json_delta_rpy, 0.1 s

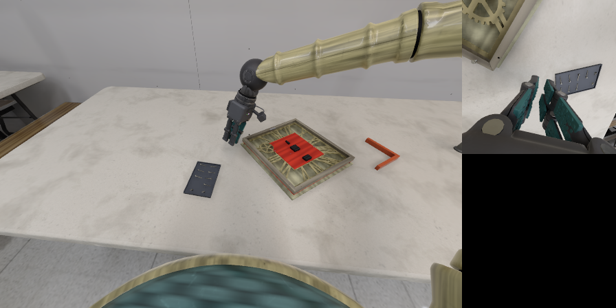R 631 63 857, -10 28 -95, -84 49 24, 13. Base. Head 6 44. Camera 131 9 1264, 71 8 -70, 11 -99 0

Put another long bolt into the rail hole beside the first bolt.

{"arm": {"position": {"x": -11.3, "y": 6.2, "z": 0.1}, "rotation": {"roll": 3.3, "pitch": -1.9, "yaw": 1.6}}}
